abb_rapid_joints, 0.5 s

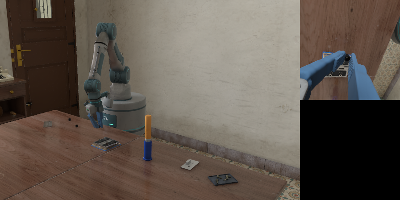R joints -23 34 111 7 44 -63, 452 208 850, -17 2 -98, -97 15 17, 14. Torso joints 142. Base. Camera 1737 1486 1505, -78 -56 -27, -59 81 1
MoveAbsJ [-23.4,34.1,111.2,7.4,44.0,-63.5], vmax, fine, tool0;
g_MoveTo 14.1;
Set_torso [141.5];
Set_base [0.0,0.0,0.0];

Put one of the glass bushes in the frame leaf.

MoveAbsJ [-32.6,39.9,98.6,3.7,44.8,-53.1], vmax, fine, tool0;
g_MoveTo 0.1;
